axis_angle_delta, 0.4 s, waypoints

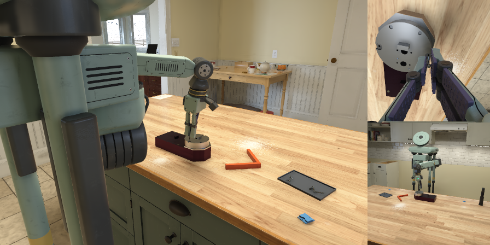R 675 194 879, -3 16 -99, -98 -21 0, 6. Base. Camera -3 -406 1222, 69 65 -32, 68 -73 -1

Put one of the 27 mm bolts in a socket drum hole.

position: 0.0 0.1 -0.7; rotation: 0.77 0.64 -0.03 0.3; gripper: 0.0
base: 0.0 0.1 0.0
